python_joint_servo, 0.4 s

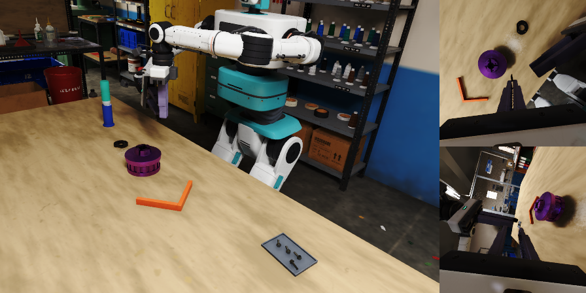R joints 24 61 -49 111 -27 31 -15, 435 -78 930, 30 95 -8, 5 -10 -99, 32. L joints 96 10 -91 84 -84 91 26, 461 -5 934, 0 0 -100, -74 -68 1, 4. Torso joints 332. Base. Camera 1010 853 1337, -61 -64 -46, -74 67 6
right.servo_j([0.411, 1.069, -0.857, 1.936, -0.464, 0.545, -0.260])
right.gripper.move(0.032)
left.servo_j([1.670, 0.181, -1.584, 1.461, -1.470, 1.586, 0.452])
left.gripper.move(0.004)
torso.move(0.332)
base.move(0.000, 0.000, 0.000)

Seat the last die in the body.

right.servo_j([0.688, 1.177, -1.011, 1.967, -0.740, 0.641, -0.056])
right.gripper.move(0.034)
left.servo_j([1.632, 0.163, -1.586, 1.310, -1.509, 1.579, -0.273])
left.gripper.move(0.000)
